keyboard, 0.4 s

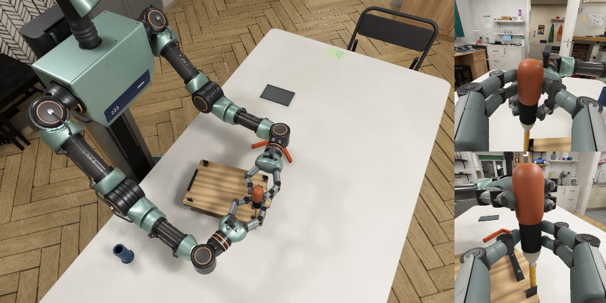R 45 883 392, 67 5 74, 74 -4 -67, 23, tips 0 -19 145, 12 20 147, -12 20 146. L 52 835 405, -37 -3 -93, -93 1 37, 27, tips 0 22 145, 12 -22 146, -12 -22 146. Base. Camera 1088, -4 83 56, 100 5 0

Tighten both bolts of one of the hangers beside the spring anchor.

R> r1 s1 q4 z7 thumb 0 -30 12 index 0 26 9 middle 0 26 10 L> a1 r1 w1 q3 x15
